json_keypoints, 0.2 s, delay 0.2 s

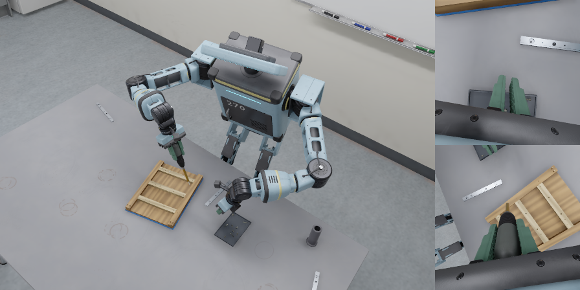R 501 -122 994, 0 36 -93, 95 -30 -12, 31. L 540 118 823, 0 -37 -93, -97 23 -9, 9. Base. Camera 1486 517 2212, -65 -30 -70, -48 87 7
{"right": {"points": [500.9, -164.7, 1106.4, 476.6, -114.5, 997.2, 524.6, -129.6, 991.3]}, "left": {"points": [539.8, 162.0, 934.0, 525.8, 120.9, 821.2, 553.9, 114.3, 823.9]}, "base": [0.0, 0.0, 0.000]}

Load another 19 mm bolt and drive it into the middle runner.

{"right": {"points": [518.1, -145.5, 1102.5, 512.5, -115.2, 986.1, 523.9, -131.4, 983.0]}, "left": {"points": [581.9, 200.0, 928.4, 568.2, 199.2, 808.3, 595.2, 187.4, 808.9]}, "base": [0.0, -0.1, 0.000]}
